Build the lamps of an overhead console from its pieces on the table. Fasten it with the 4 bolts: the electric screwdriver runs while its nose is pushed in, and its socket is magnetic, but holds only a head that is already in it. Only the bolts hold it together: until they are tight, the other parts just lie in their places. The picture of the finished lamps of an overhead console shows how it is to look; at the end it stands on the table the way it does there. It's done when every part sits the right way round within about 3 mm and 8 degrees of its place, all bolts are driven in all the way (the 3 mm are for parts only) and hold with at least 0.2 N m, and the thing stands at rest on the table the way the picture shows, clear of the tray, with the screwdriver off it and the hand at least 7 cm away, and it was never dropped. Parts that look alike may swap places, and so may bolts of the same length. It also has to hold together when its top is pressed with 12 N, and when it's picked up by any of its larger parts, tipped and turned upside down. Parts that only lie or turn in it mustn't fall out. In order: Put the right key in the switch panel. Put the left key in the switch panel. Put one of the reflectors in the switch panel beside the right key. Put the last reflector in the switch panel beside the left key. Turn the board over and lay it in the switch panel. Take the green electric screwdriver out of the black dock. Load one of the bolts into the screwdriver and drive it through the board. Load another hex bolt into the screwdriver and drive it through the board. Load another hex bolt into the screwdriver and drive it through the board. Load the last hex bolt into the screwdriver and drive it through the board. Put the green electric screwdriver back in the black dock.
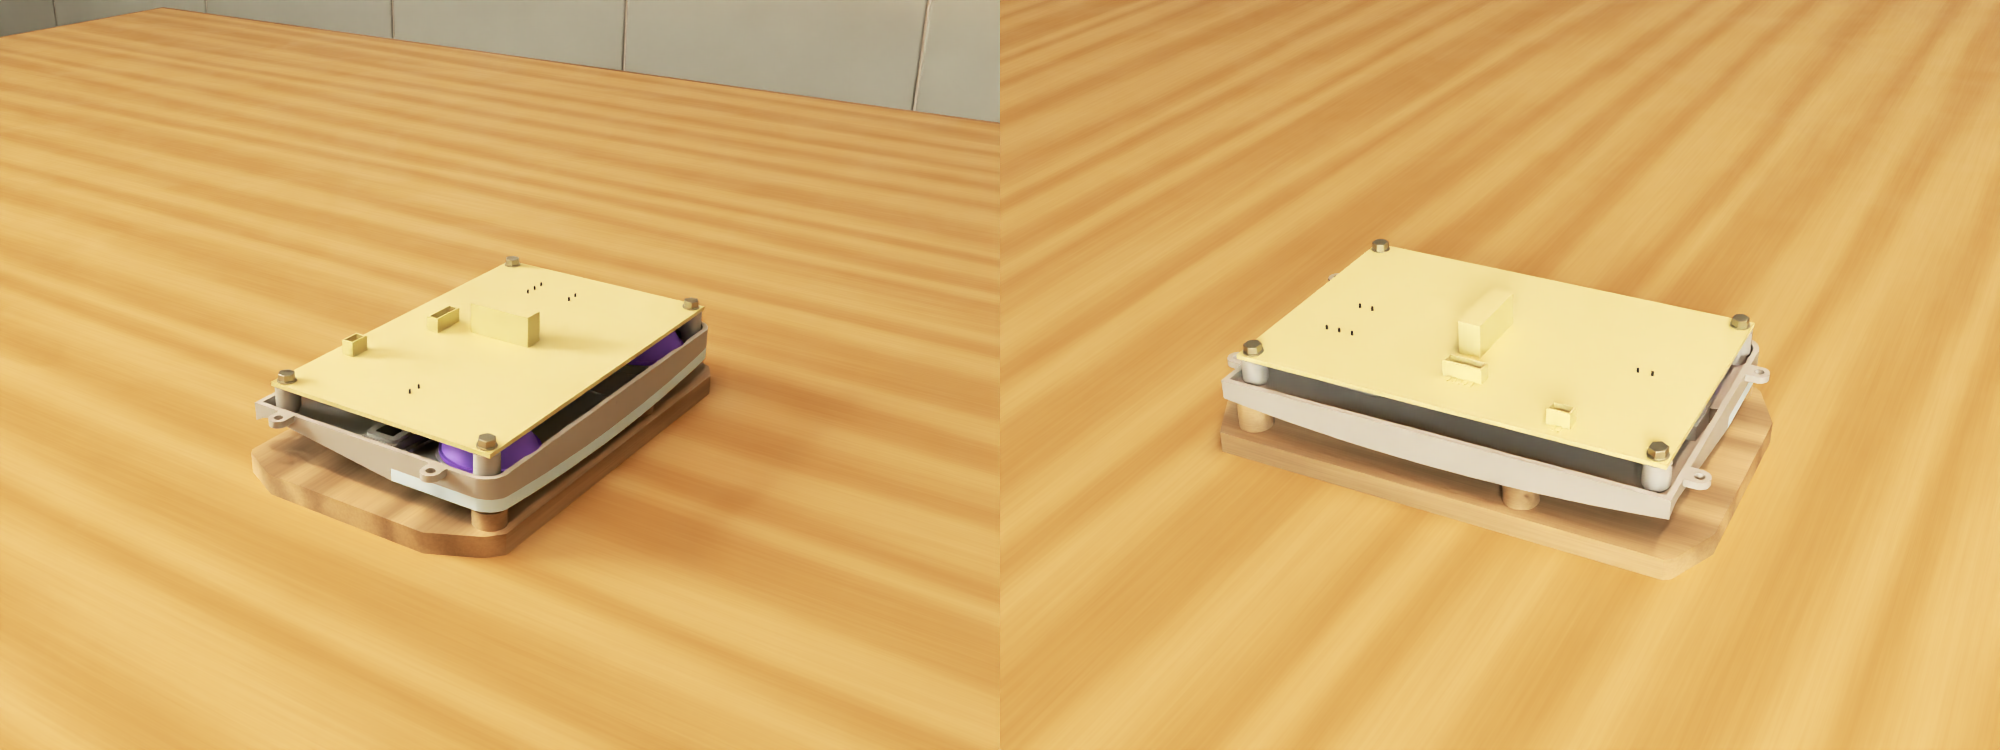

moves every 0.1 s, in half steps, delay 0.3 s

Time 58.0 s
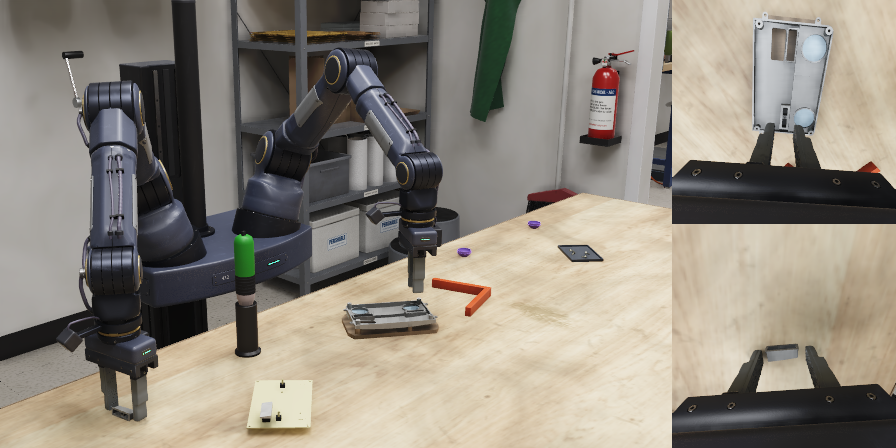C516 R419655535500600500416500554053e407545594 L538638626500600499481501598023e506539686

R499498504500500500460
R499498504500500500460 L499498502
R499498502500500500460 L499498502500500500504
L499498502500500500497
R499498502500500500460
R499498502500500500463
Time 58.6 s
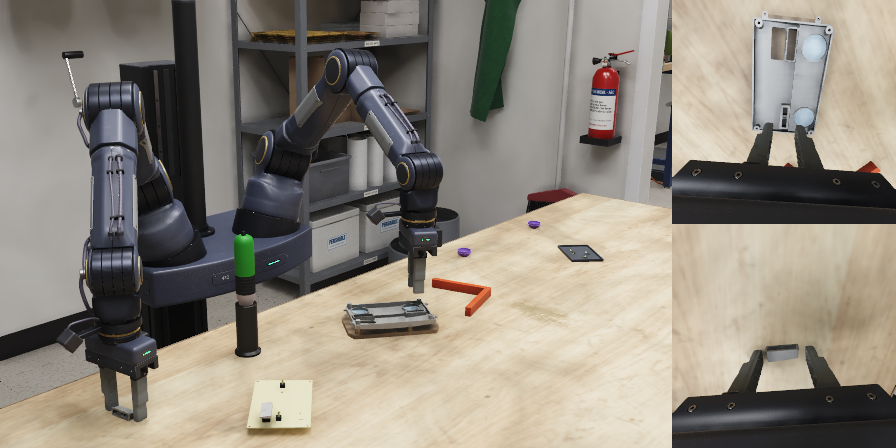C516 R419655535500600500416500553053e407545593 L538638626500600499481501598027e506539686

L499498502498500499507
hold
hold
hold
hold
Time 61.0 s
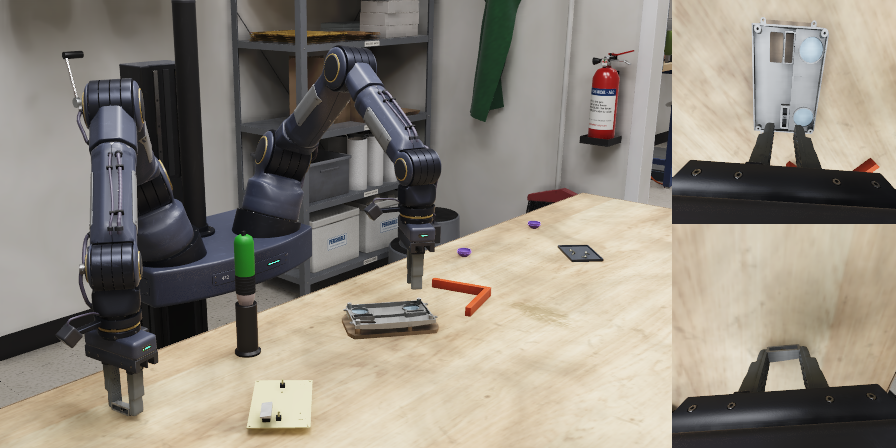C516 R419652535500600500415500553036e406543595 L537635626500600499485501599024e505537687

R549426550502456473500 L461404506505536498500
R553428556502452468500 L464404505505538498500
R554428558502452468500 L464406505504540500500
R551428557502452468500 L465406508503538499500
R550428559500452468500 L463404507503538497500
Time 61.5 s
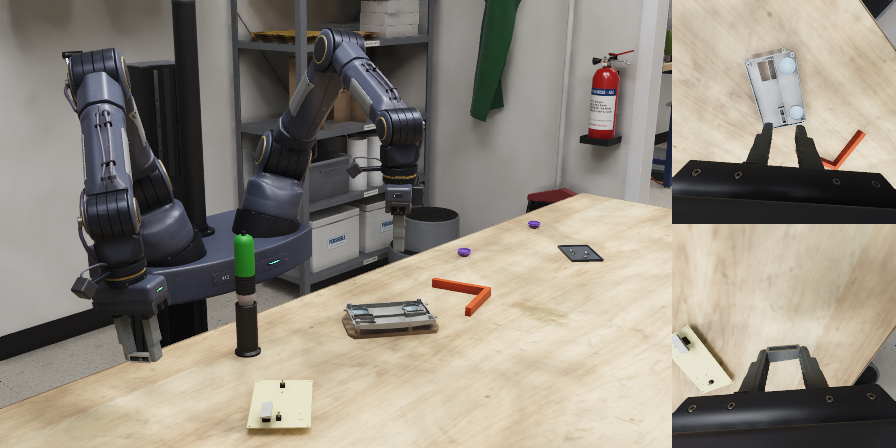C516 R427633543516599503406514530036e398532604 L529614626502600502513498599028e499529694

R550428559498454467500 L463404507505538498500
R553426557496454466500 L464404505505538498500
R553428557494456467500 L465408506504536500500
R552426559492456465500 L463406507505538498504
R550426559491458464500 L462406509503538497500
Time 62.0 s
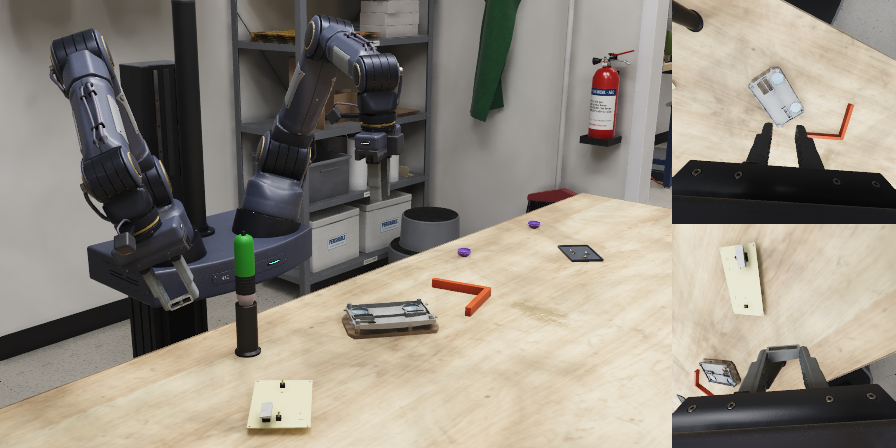C516 R441615558540591514409541490036e389525613 L519589627504600504547494588028e494523700

R550424559488460461500 L461404506503538497500
R550430559484464459500 L464406505504538500500
R552434559481466460500 L464410505504538500504
R557440562479468460500 L470442505503534497500
R558448564478470459500 L480490507503526497497
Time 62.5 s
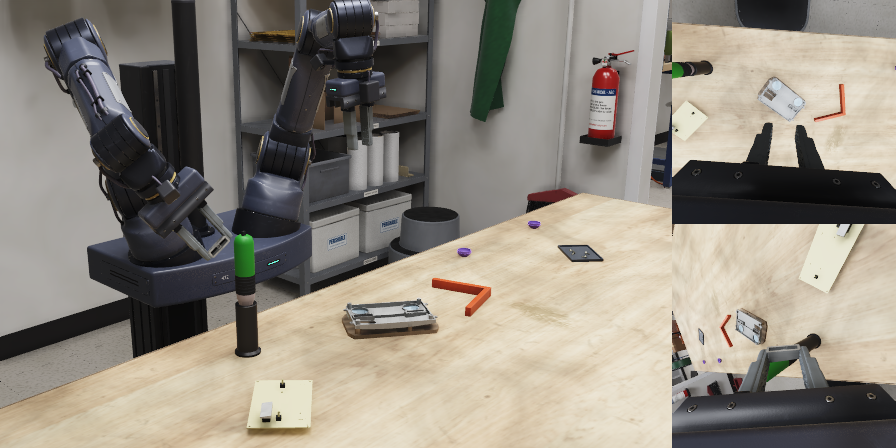C516 R454596572558577526437563455036e384521620 L510565628508600505573491568029e489521701

R560454567475472455500 L491520507503516499500
R561458569473474455500 L498524506
R563466570473478455500 L500516504
R562472572472480457500
R565476575471482454500
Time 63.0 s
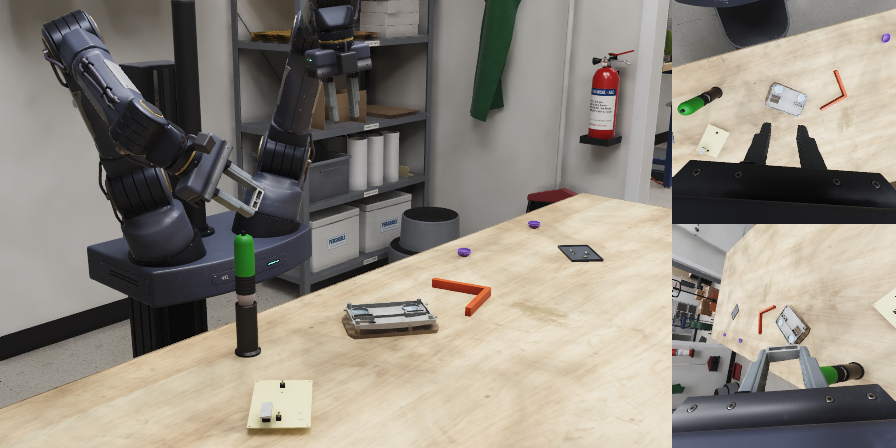C516 R468582587575558532478568430036e381518627 L504555629511599506588488546030e486520700

R563476574471484454500
R563478574469484453500
R561480574468484455500
R560482576470484456500
R560480576470484456500
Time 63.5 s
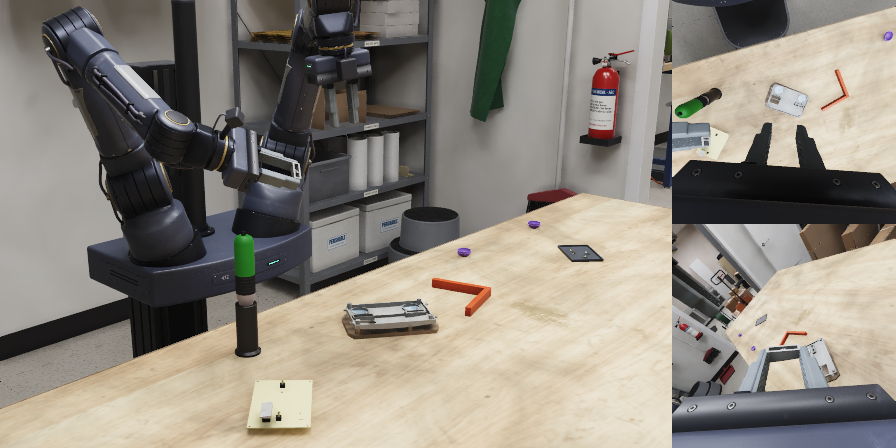C516 R484575606588533535516549414036e381517630 L504557629511599506588488546030e487520701

R554482569473486459500
R546484557477488465500
R532488543482492474500
R521492530488494482500
R510496517
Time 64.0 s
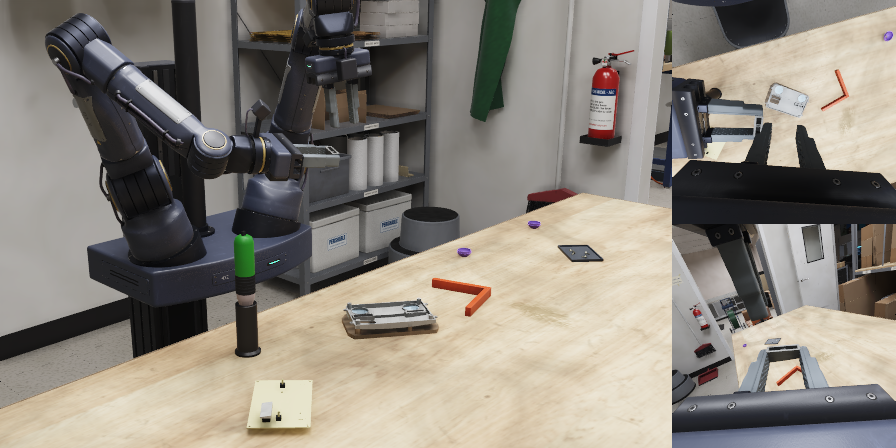C516 R500570624590508542540515410036e386521620 L504557629511599506588488546030e487520701

R503498508497498497500
hold
hold
R499498502
hold
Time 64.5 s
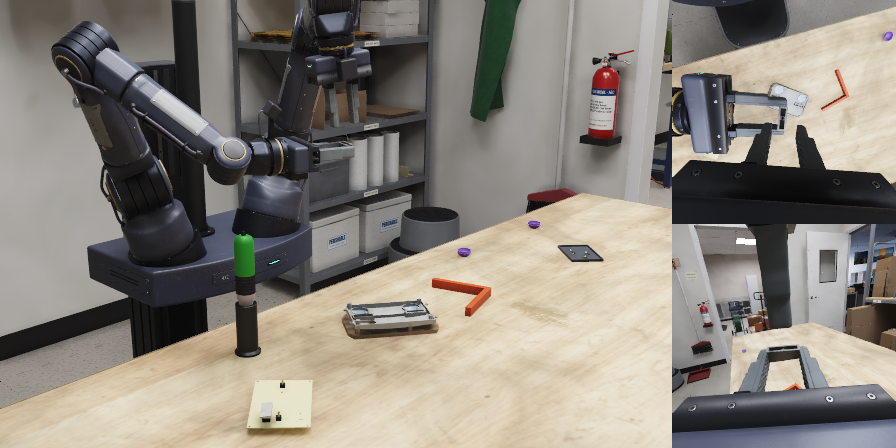C516 R505569630589500546546500411036e390524615 L504557629511599506588488546030e487520701

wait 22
L500498504500500500503
L500504504
L500514504501500498496
L499524502
L499530502499500497494
L500530504499500497500
L500526504501500496500
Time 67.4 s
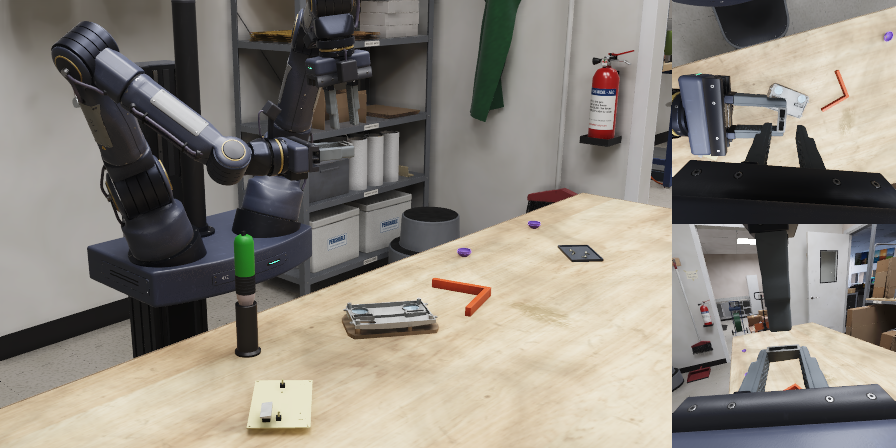C516 R505569630589500546546500411036e390524615 L504559629511599506588487546031e487520701

L501520503
L499514502
hold
hold
hold
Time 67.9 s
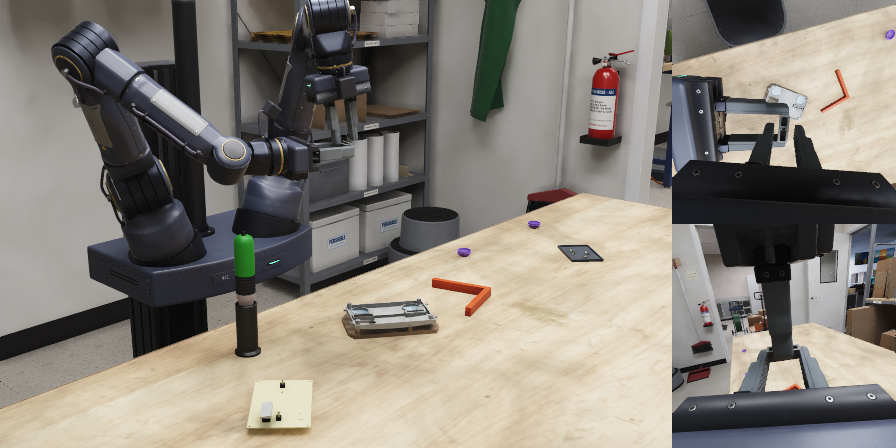C516 R505569630589500546546500411036e390524615 L504566629513599507588485546025e487519703

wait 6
L499500504498500499476
hold
hold
hold
hold
hold
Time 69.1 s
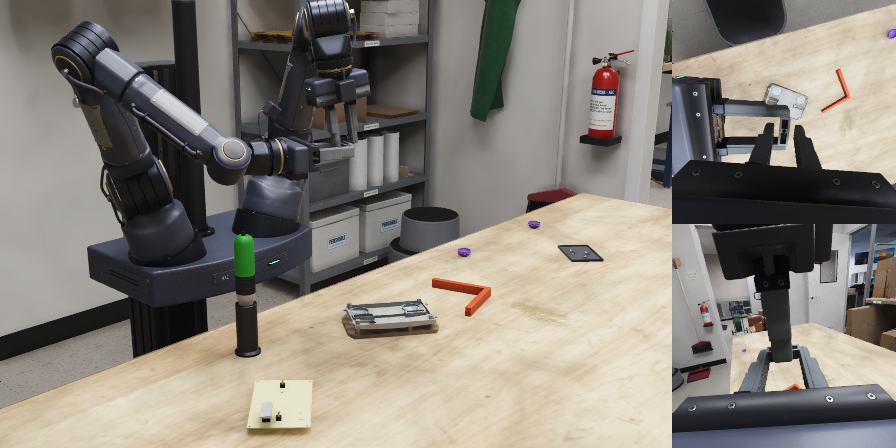C516 R505569630589500546546500411036e390524615 L504567630514599506588485546025e487519704

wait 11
R499498504500500500515
R499498504500500500514
hold
L501500503500500500500
hold
hold
L499496502
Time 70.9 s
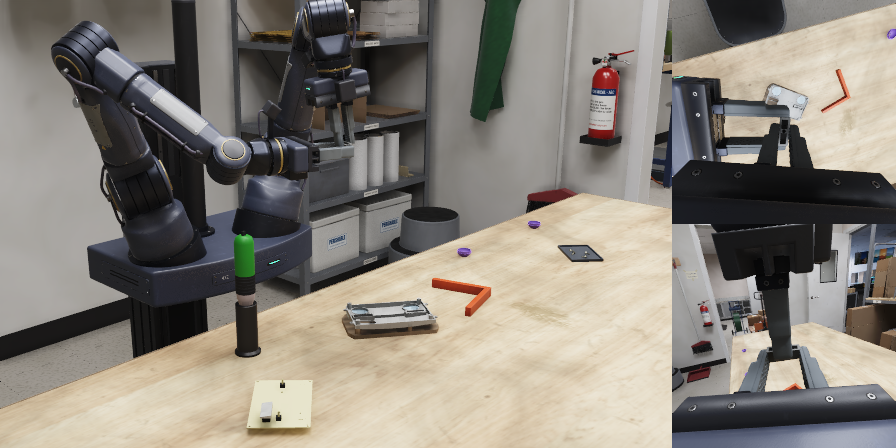C516 R505569630589500546546500411036e390524615 L504567630514599507588485546012e487519703

R492500499 L497488501
R481500493 L496482500500504500500
R464500483499502502500 L496484499502514501500
R450500474502504507500 L500494496501526503500
R441506459503512520500 L504522495501538503500
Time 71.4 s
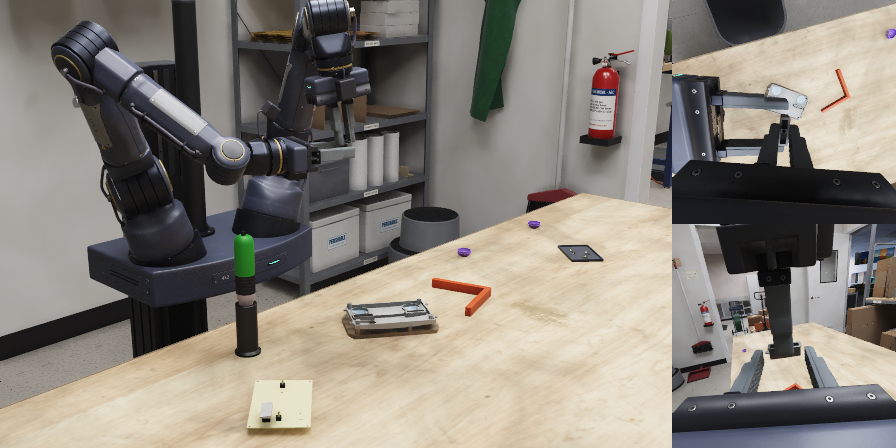C516 R504569630589500546546500411050e390523615 L504566629513599507588485546012e487519703

R441510453504520534500 L507550494500548504500
R449512454505524541500 L509566495502554505500
R459514458506526545500 L510568496502554505500
R462514459507526548500 L511570494500556504500
R462514461507528548500 L511570494500554504500
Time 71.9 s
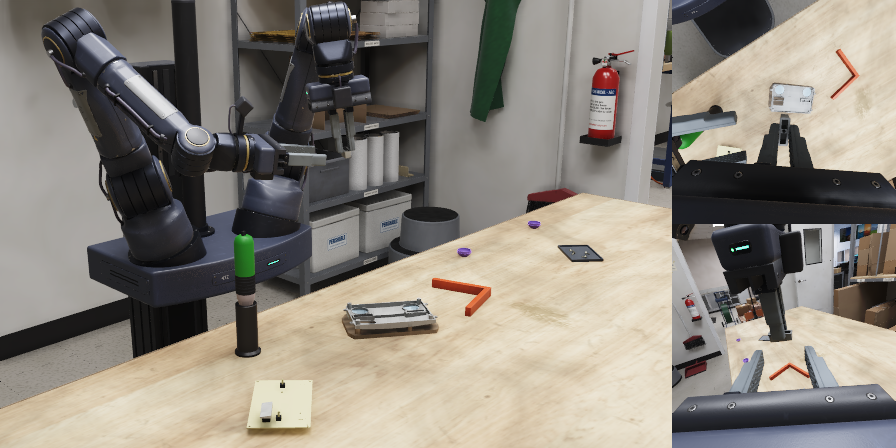C516 R491571620592514537536509407050e382518628 L504571627512599504598487517012e489520703

R462514461507528548500 L510570496501554503500
R462512461505528547500 L509570495503554503500
R459512462507528548500 L509570495502556505500
R458514464507526548500 L509570493502554505500
R455514463507528548500 L509572493500556504500
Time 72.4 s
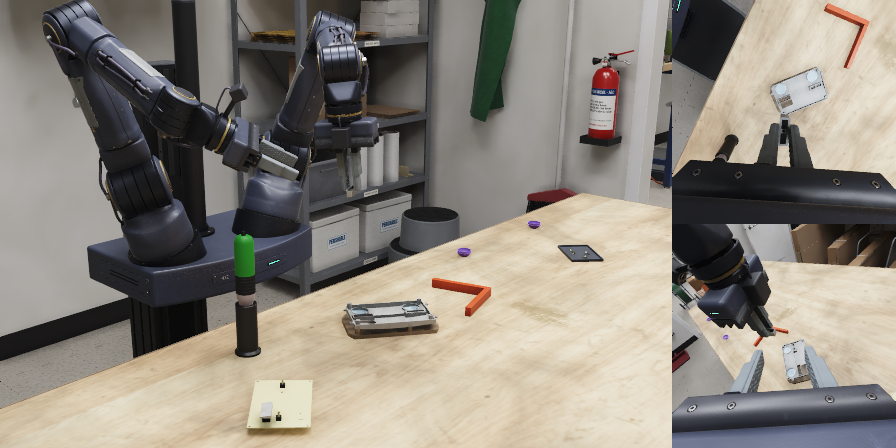C516 R481575609585551517505524403050e376514644 L507590626509600501594491468012e495522703

R455512463507528548500 L509570493500554504500
R454512464507528548500 L509568495502554505500
R455512463506528550500 L511570494502556505500
R452512464505528547500 L511574494501556503500
R453508466505526547500 L510576496501552503500
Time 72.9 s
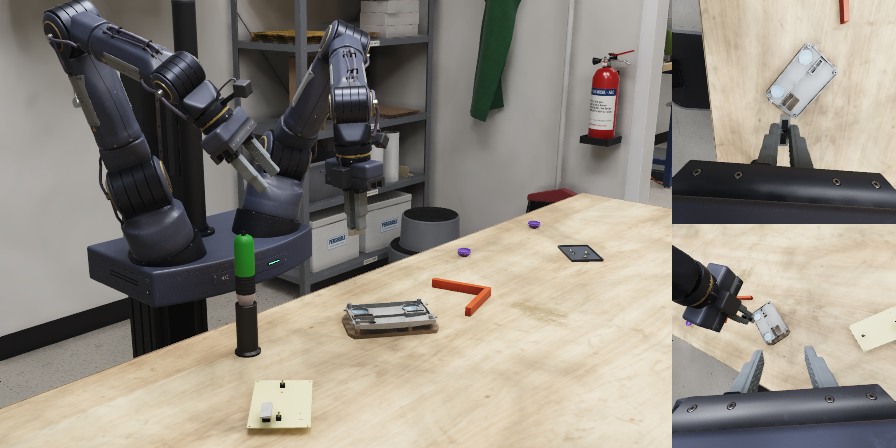C516 R470578599559580503472524407050e375514646 L510608623504600499569496428012e502527700

R453508466505528547500 L508582497501548503500
R457508468506526545500 L505586498500540504500
R461506474506522539500e522520438 L503582499501528503500
R467504480505518532500 L500566500500516500500
R475502486502514522500 L500542500500506500500
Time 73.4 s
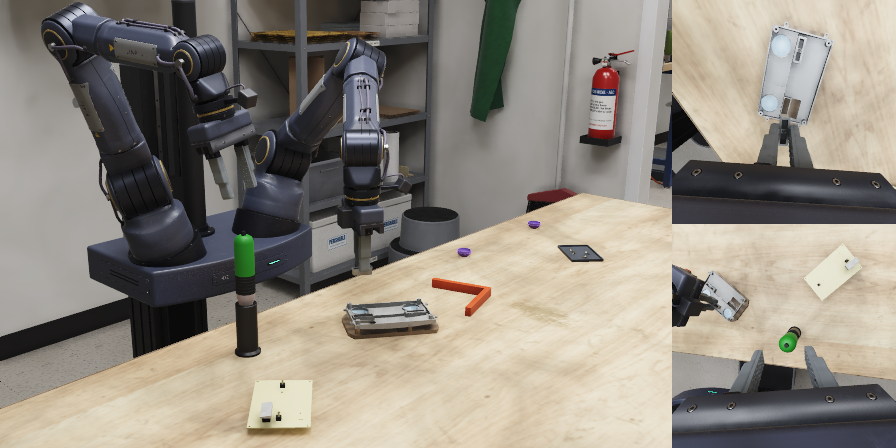C516 R458580589522598497443511419050e379516635 L512628622500600500529500404012e511536694

R487500495501508513500 L501524503
R494498500502502507500 L501510503
hold
hold
R500500504
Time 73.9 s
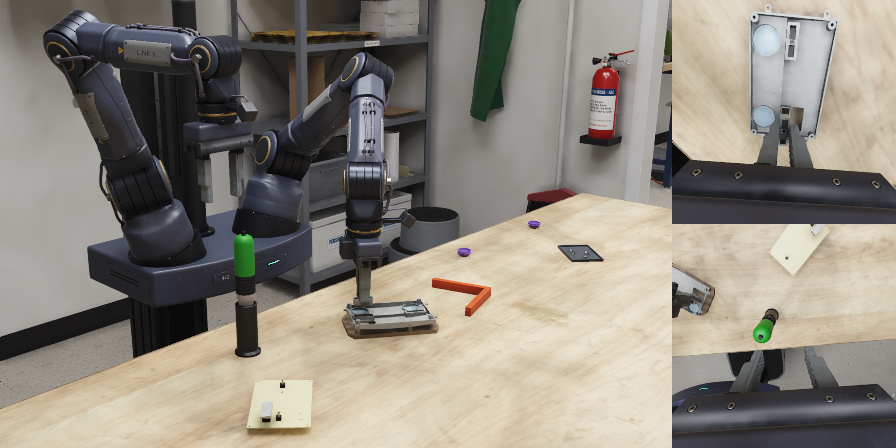C516 R452581585500600499432500427050e384519624 L513641621499600500519501402012e514543689

hold
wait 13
L499502502
L499508502
R499498502 L501514503
L502516501
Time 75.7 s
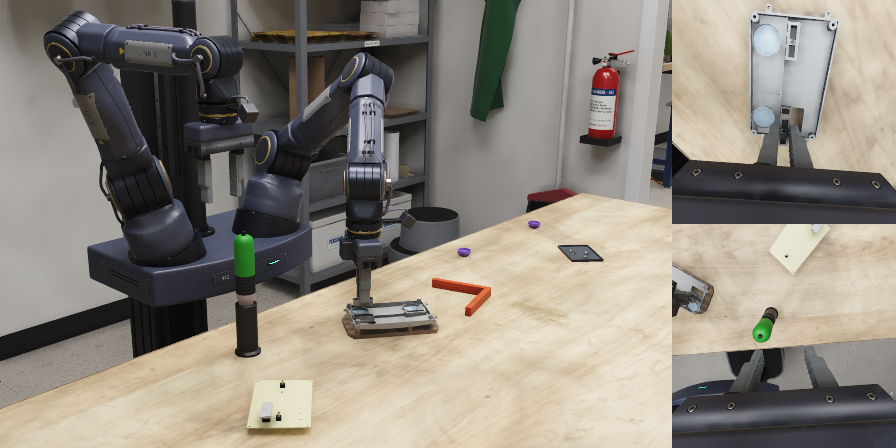C516 R452582585499600500432499426050e384519624 L513642621499600500519501402012e514543689

L500514500498500499500
L500508500
L499504502
hold
hold
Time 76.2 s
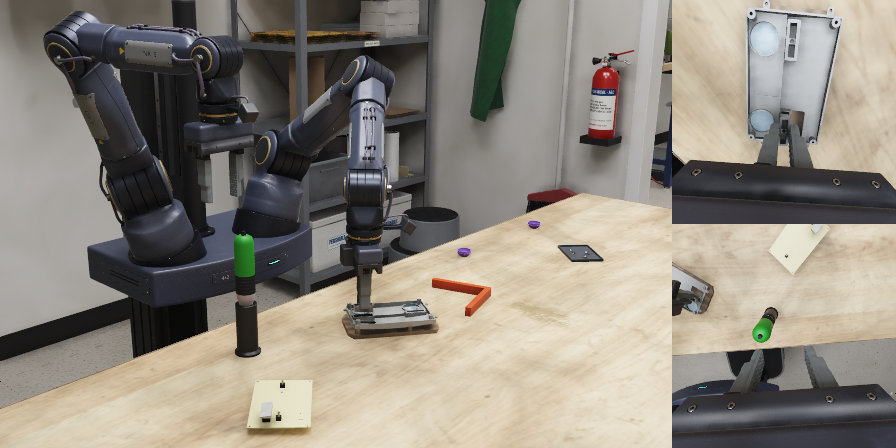C516 R452581585499600500432499426050e384519624 L513645621499600500519500402012e515545688

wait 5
L499500502
L499504502
L499506502
L499506502
L499504502
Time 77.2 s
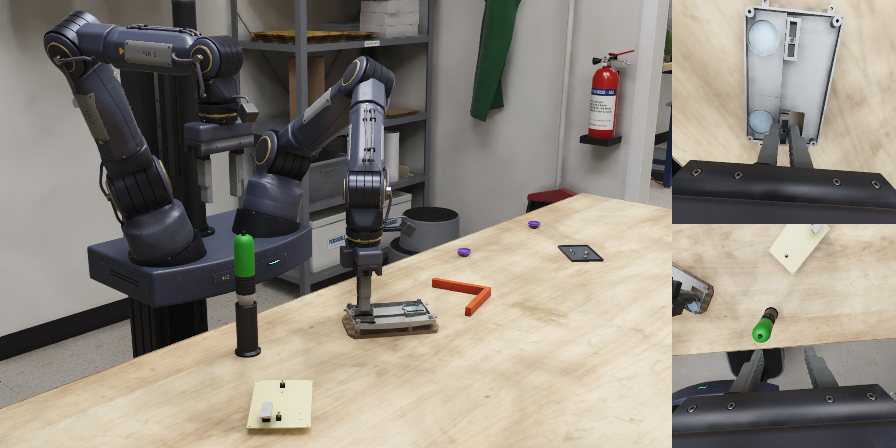C516 R452581585499600500432499426050e384519624 L513646621499600500519500402012e515545688

L499506502
L499506502
L499506502
L499504502
L499504504
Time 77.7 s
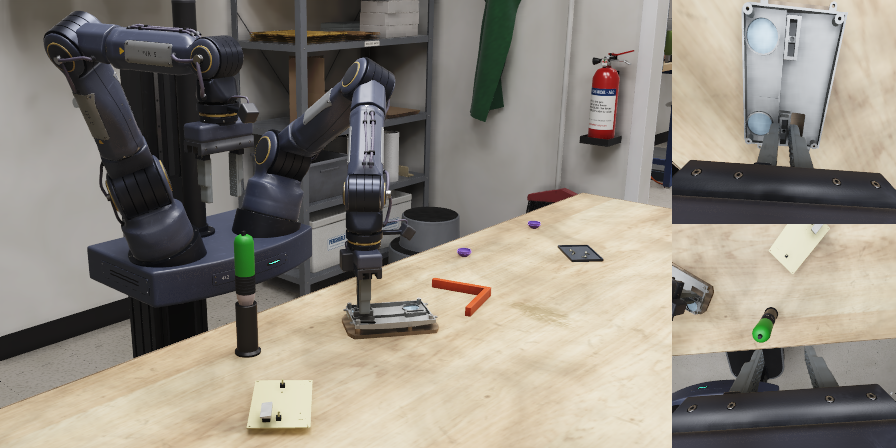C516 R452581585499600500432499426050e384519624 L513647621500600500519500402012e515546687

L499506504
L501506503
L499506502
L499498502
hold
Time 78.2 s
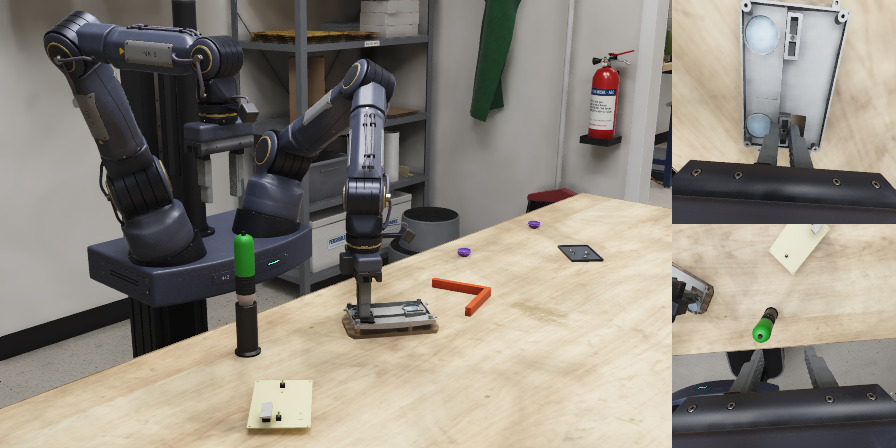C516 R452581585499600500432499426050e384519624 L513649621500600500519500402012e515546687

hold
hold
hold
hold
hold
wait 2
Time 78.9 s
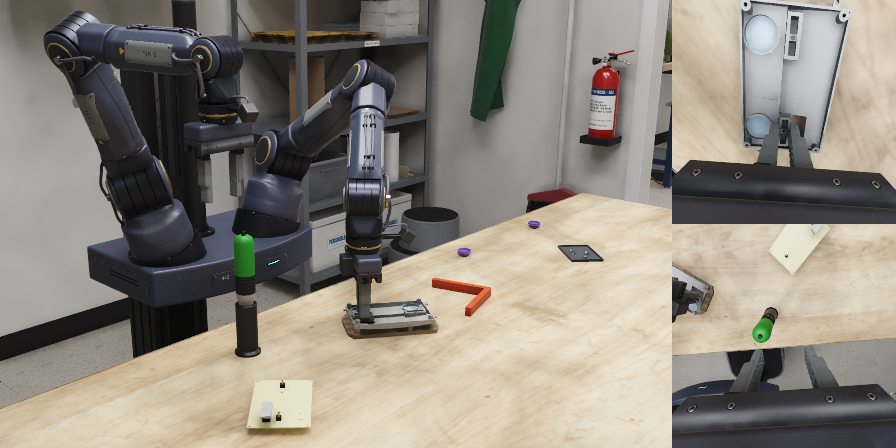C516 R452581585499600500432499426050e384519624 L513649621500600500519500402012e515547686

L501498503500500500515
L501498503500500500507
hold
hold
L499500502
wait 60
L499498502500500500504
L499490502
L499480502500500500505
L500460506
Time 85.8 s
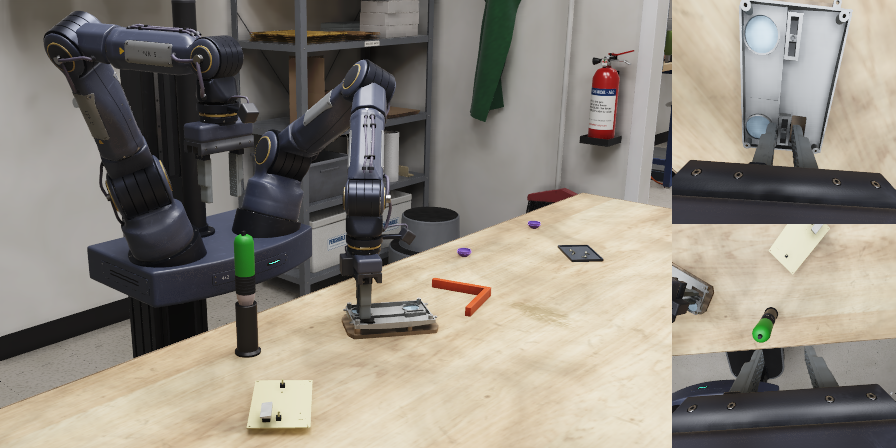C516 R452581585499600500432499426050e384519624 L513649621500600500519500402019e515547686

L501444513500496500510
L507446542500482500500
L515466575500466500505
L521486599500456500500
L521496605500452500505
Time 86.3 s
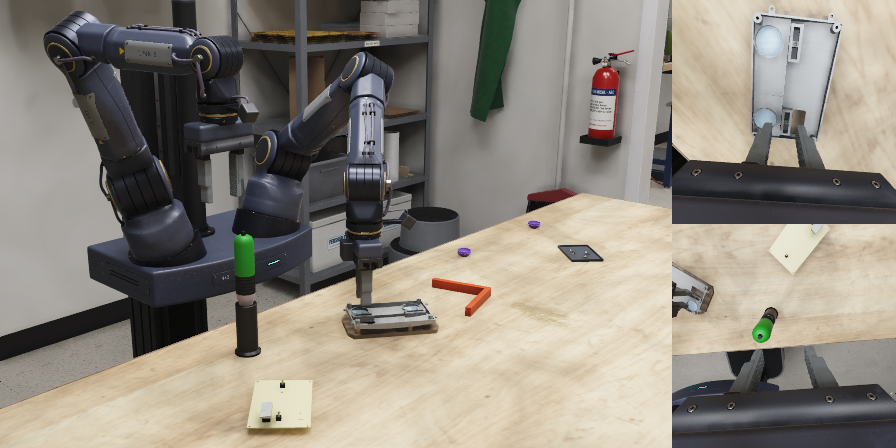C516 R452581585499600500432499426050e384519624 L513641623500600500521500402029e514543689

L521500605502452501500
L522500608502452501504
L520500607500454500500
L520498607500454500505
L520498607502452501500
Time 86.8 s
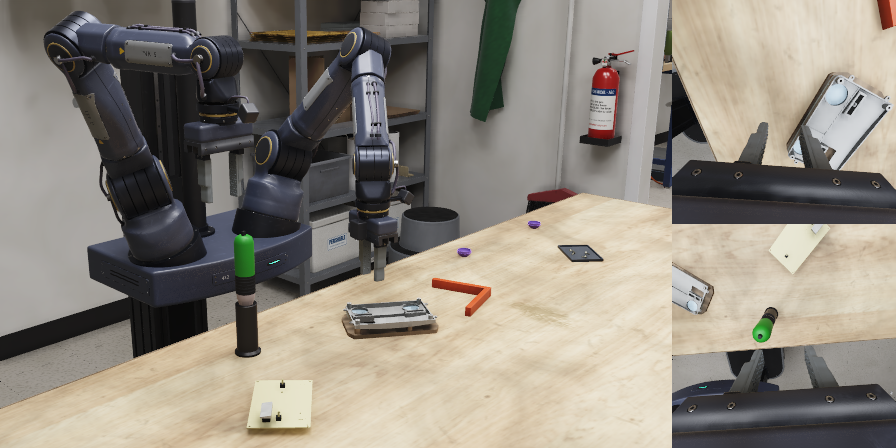C516 R452581585499600500432499426050e384519624 L518638647500600500557500418043e513531706

L518498606502452501503
L514500594502458501500
L515500581500464500500
L511500560500474500500
L506498539500484500500
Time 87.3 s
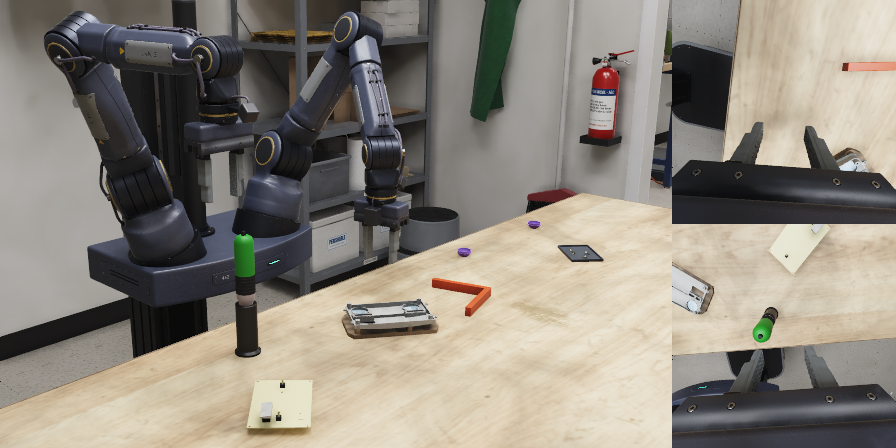C516 R452581585499600500432499426050e384520624 L523638674500600500586500448051e509523724

L503498520
L501498509502498501504
hold
hold
hold
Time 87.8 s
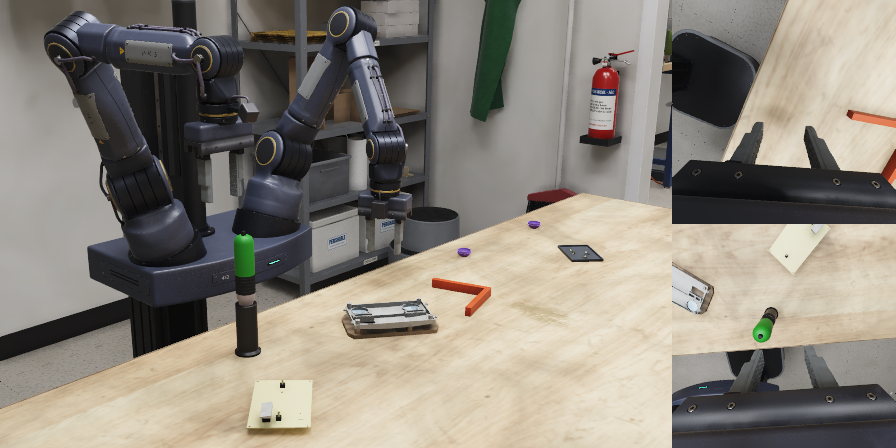C516 R452581585499600500432499426050e384520624 L525638685499600500593501464051e506520733

L500500500500500500504
L500500500500500500497
hold
hold
hold
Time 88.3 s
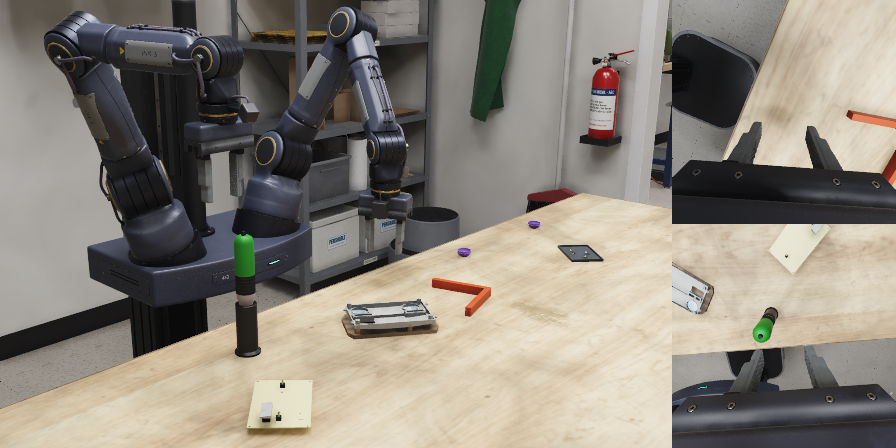C516 R452581585499600500432499426050e384520624 L525638685499600501593501464055e506520733

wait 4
B500503500
B501513500
B503526500
B504538500
B505548500
B506558499
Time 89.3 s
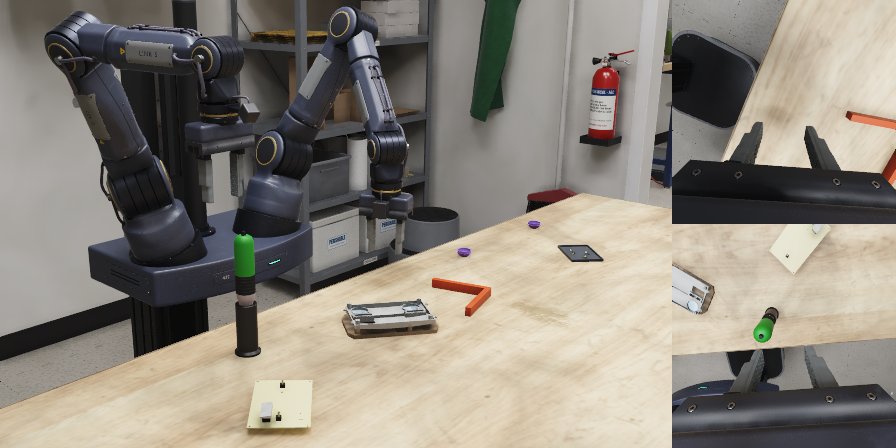C516 R453582586500600500432500426050e385520625 L526638686499600501593501464052e508520734

B507564499
B507567499
B507568500
B506566500
B506561500
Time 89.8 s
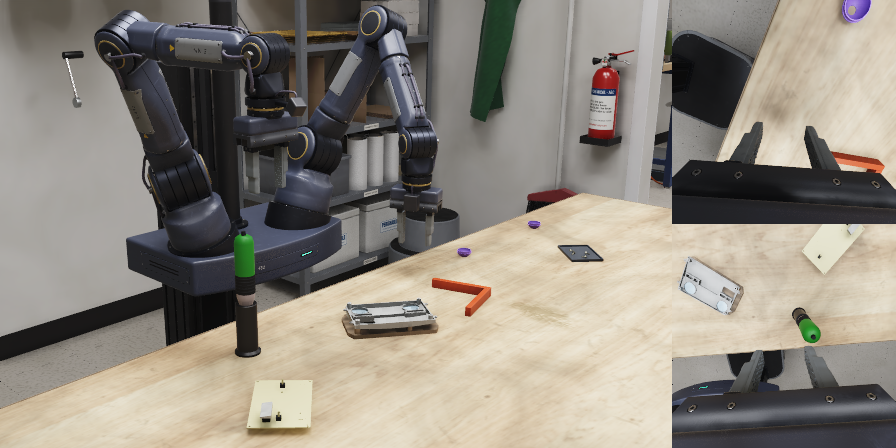C516 R473581603500600500432499426050e405520642 L546638703499600501593501464052e527520750

B505552499
B504542499
B503532500
B502518500
hold
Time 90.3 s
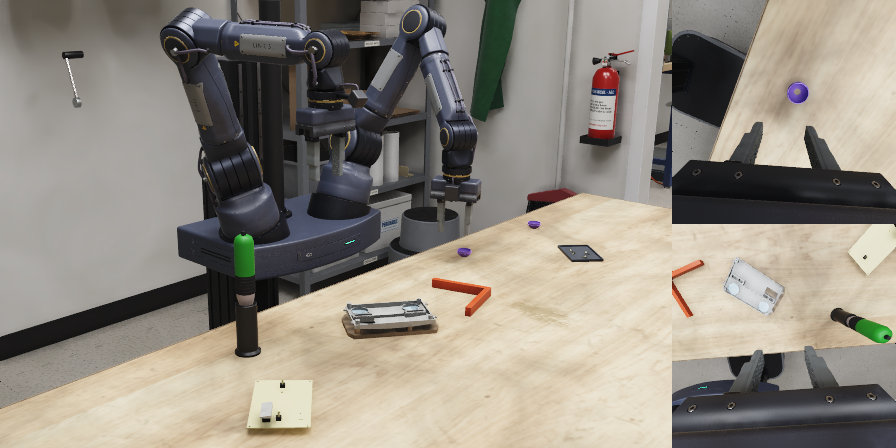C516 R497581625499600499432499427050e428520663 L570638724499600501593501464052e551520772

hold
L496498500
hold
hold
hold
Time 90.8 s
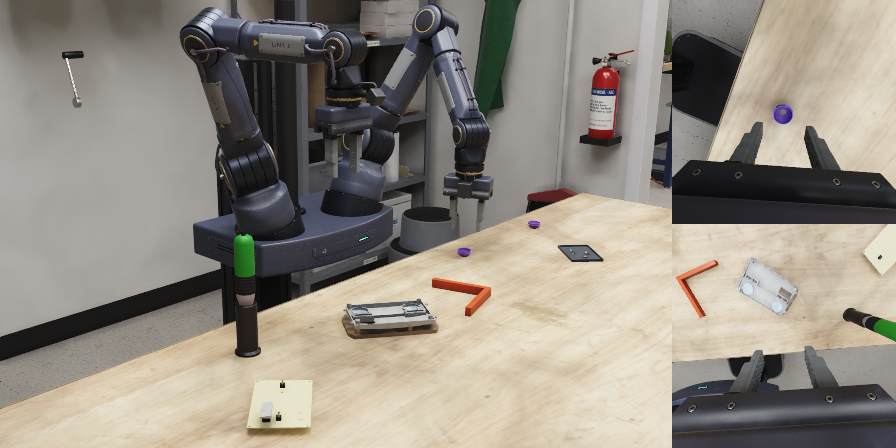C516 R503581630499600500432499427050e435520669 L576638730499600501593501463052e558520777

hold
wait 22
L499500502
L499506502
L499516504
L499534504
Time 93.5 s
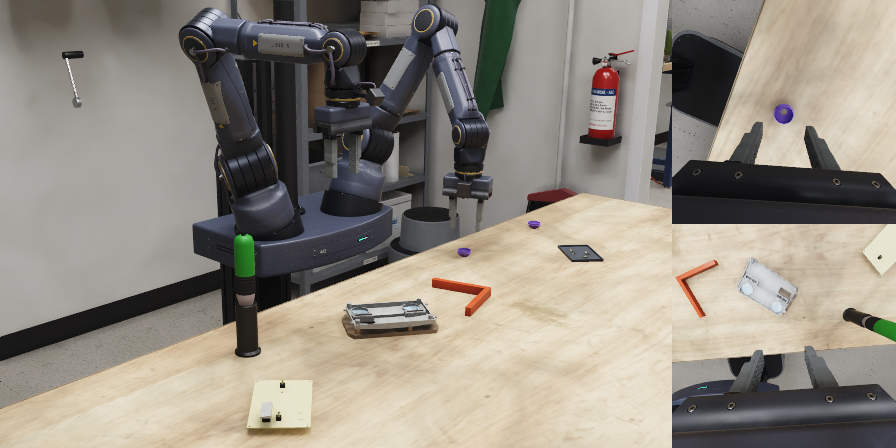C516 R503581630499600500432499427050e435520669 L576638730499600501593501463052e558520777

L499548504
L499550502
L499544502
L497534501498500499500
L497526501
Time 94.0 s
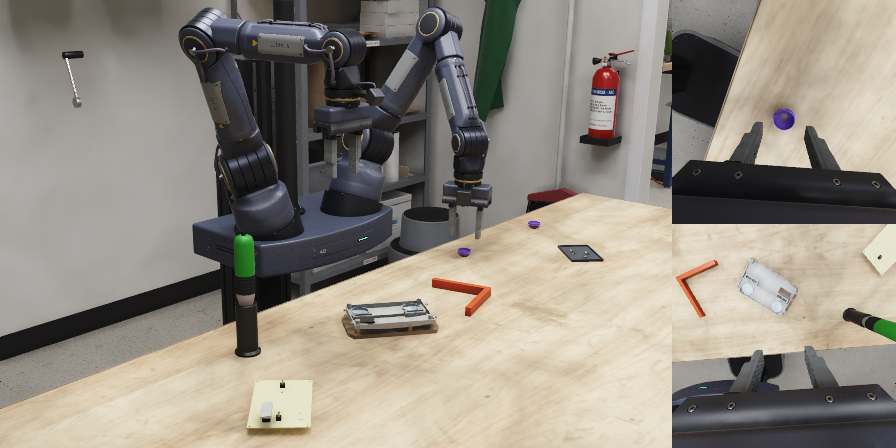C516 R503581630499600500432499427050e435520669 L576644730499600501593501463052e561523773

L499518502
L500510500
hold
hold
L499498502500500500460
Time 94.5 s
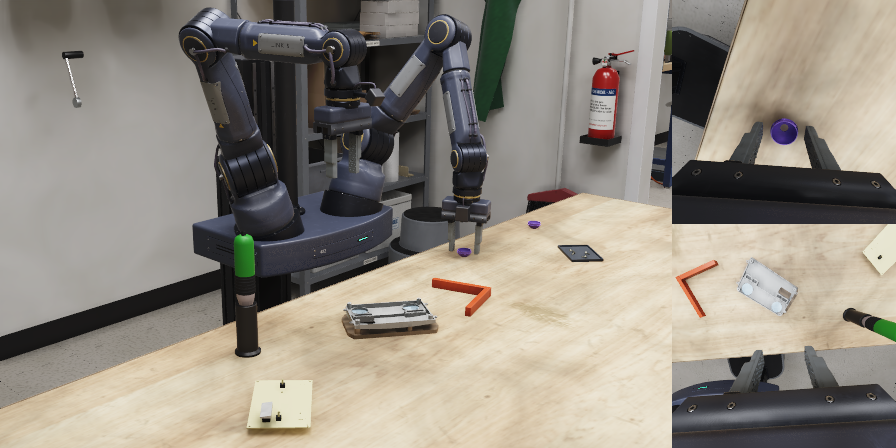C516 R503581630499600500432499427050e435520669 L576653730499600500593501463052e565526767

L499500502500500500460
L499500502500500500460
L499498502500500500460
L499498502500500500490
L499498502500500500490
L499500502500500500490
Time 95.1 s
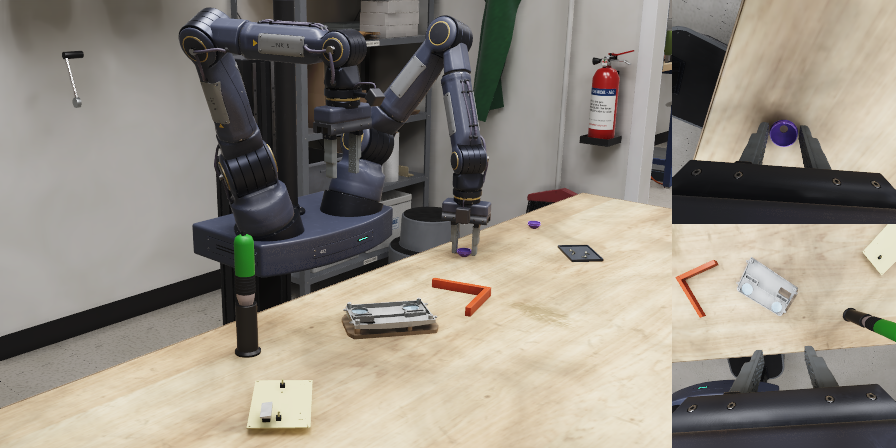C516 R503581630499600500432499427050e435520669 L576654730499600500593501463035e566527767

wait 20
R501500503501502498500 L498496499
R502502505505504498500 L498488499
R506506511510510497500 L498474499
R515510517517518494500 L497456497497496503500
R525516525525526491500 L492444488494490510500
R531520531535534488500 L486438471487482523500
